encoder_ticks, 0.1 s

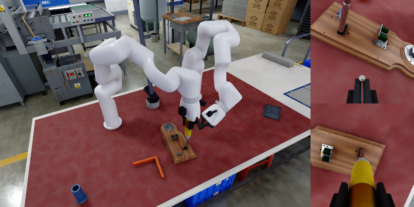R joints 28 14 10 103 -3 63 119, 486 -3 211, 0 0 -100, 98 18 0, 34. L joints -14 12 21 141 72 53 -122, 428 130 81, -4 -81 -59, -93 -20 32, 2. Camera 1057 -404 858, -74 30 -60, 41 91 -6
2368,2203,2166,3221,2017,2769,3403,34,1886,2183,2286,3658,2864,2656,662,2

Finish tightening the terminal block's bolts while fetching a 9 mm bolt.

2368,2201,2166,3232,2018,2756,3403,21,1913,2197,2325,3661,2957,2635,532,0
